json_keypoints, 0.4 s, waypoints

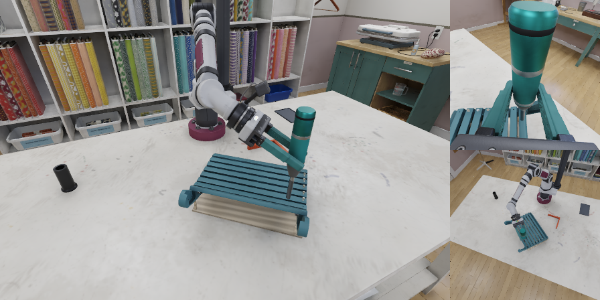R 609 -12 255, 65 60 -47, 67 -74 0, 38. Camera 926 -336 564, -75 35 -56, 42 91 0
{"arm": {"points": [530.7, -83.7, 310.5, 589.4, 9.6, 254.8, 628.7, -33.5, 254.5]}}

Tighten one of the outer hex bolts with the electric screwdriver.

{"arm": {"points": [539.1, -38.1, 305.5, 602.5, 48.0, 250.1, 617.4, 34.6, 250.1]}}
